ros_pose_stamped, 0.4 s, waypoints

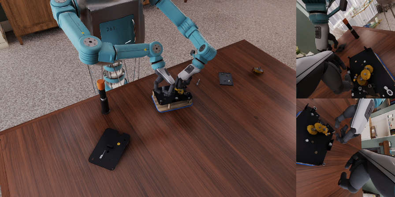R 544 9 906, 19 -48 -86, 78 60 -16, 7, tips 18 31 107, 18 62 108, 7 44 74. L 527 148 873, 1 -11 -99, -7 99 -11, 9, tips 18 -30 106, 18 -64 108, 6 -43 74. Base. Camera 1174 -472 1698, -59 38 -72, 54 84 0
right_pose: {position: {x: 0.5441, y: 0.0087, z: 0.9062}, orientation: {x: 0.408, y: 0.874, z: -0.183, w: 0.192}}
right_gripper: {position: 0.0068}
right_thumb: {thumb_x: 0.0176, thumb_y: 0.0312, thumb_z: 0.1067}
right_index: {index_x: 0.0180, index_y: 0.0624, index_z: 0.1081}
right_middle: {middle_x: 0.0065, middle_y: 0.0435, middle_z: 0.0743}
left_pose: {position: {x: 0.5269, y: 0.1481, z: 0.8731}, orientation: {x: -0.036, y: 0.998, z: -0.055, w: 0.002}}
left_gripper: {position: 0.0091}
left_thumb: {thumb_x: 0.0176, thumb_y: -0.0295, thumb_z: 0.1061}
left_index: {index_x: 0.0180, index_y: -0.0638, index_z: 0.1078}
left_middle: {middle_x: 0.0061, middle_y: -0.0433, middle_z: 0.0744}
base: {forward: 0.0000, left: 0.0000, turn_left: 0.000}

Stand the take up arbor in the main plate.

right_pose: {position: {x: 0.5441, y: 0.0086, z: 0.9062}, orientation: {x: 0.408, y: 0.874, z: -0.183, w: 0.192}}
right_gripper: {position: 0.0078}
right_thumb: {thumb_x: 0.0175, thumb_y: 0.0312, thumb_z: 0.1067}
right_index: {index_x: 0.0180, index_y: 0.0624, index_z: 0.1080}
right_middle: {middle_x: 0.0065, middle_y: 0.0436, middle_z: 0.0745}
left_pose: {position: {x: 0.5258, y: 0.1536, z: 0.8722}, orientation: {x: -0.062, y: 0.997, z: -0.054, w: 0.004}}
left_gripper: {position: 0.0039}
left_thumb: {thumb_x: 0.0176, thumb_y: -0.0347, thumb_z: 0.1041}
left_index: {index_x: 0.0180, index_y: -0.0586, index_z: 0.1058}
left_middle: {middle_x: 0.0061, middle_y: -0.0433, middle_z: 0.0724}
base: {forward: -0.0001, left: 0.0000, turn_left: 0.000}
